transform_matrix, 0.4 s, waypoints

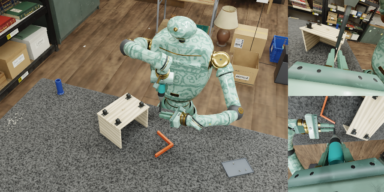R 484 -10 1120, -23 -4 -97, 17 -98 0, 37. L 491 5 945, -17 -96 -24, -98 17 0, 11. Base. Camera 1602 268 2087, -71 -24 -66, -33 94 2
right matrix: 0.957 0.174 -0.233 0.484 0.170 -0.985 -0.038 -0.010 -0.236 -0.003 -0.972 1.120; gripper: 0.037
left matrix: -0.039 -0.985 -0.169 0.491 -0.237 0.174 -0.956 0.005 0.971 0.003 -0.240 0.945; gripper: 0.011
base: 0.000 0.000 0.000

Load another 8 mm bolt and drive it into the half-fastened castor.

right matrix: 0.824 0.531 -0.198 0.536 0.516 -0.847 -0.126 -0.096 -0.235 0.002 -0.972 1.140; gripper: 0.000
left matrix: -0.463 -0.870 -0.171 0.505 -0.285 0.329 -0.900 0.082 0.839 -0.368 -0.400 0.918
